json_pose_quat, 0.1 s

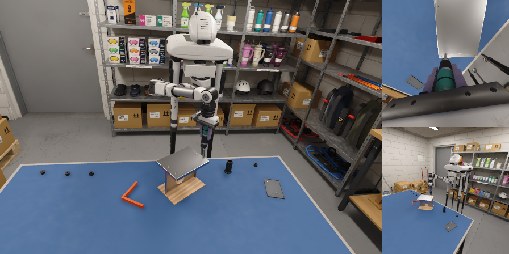R 712 -25 1100, 1 1 -100, -68 -73 -2, 32. Base. Camera 1649 -239 1700, -86 12 -50, 10 99 7
{"arm": {"position": [0.712, -0.025, 1.100], "rotation": [0.008, -0.930, 0.368, -0.004], "gripper": 0.032}, "base": [0.000, 0.000, 0.000]}

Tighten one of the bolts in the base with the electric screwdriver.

{"arm": {"position": [0.712, -0.025, 1.094], "gripper": 0.000}}
